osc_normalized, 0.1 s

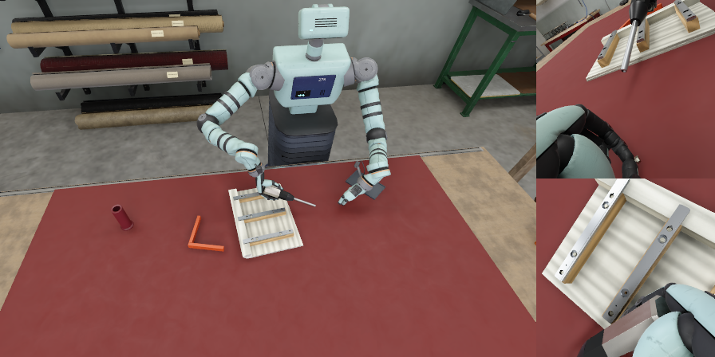R 565 -219 102, 25 88 -40, 22 -45 -87, 27, tips 11 19 104, 17 60 105, 3 57 105. L 572 52 11, -22 -17 -96, -61 79 0, 0, tips 15 -33 90, 16 -43 92, 5 -38 52. Base. Camera 1255 -362 981, -66 10 -75, 13 99 1

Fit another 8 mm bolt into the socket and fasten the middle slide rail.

[0.000, 0.000, 0.000, 0.000, 0.000, 0.000, 0.71, 0.000, 0.000, 0.000, 0.000, 0.000, 0.000, 0.000, 0.000, 0.000, 0.020, -0.028, 0.001, 0.000, 0.003, 0.110, 1.00, 0.000, 0.000, 0.000, 0.000, 0.000, 0.000, 0.000, 0.000, 0.000, 0.000, 0.000, 0.000]
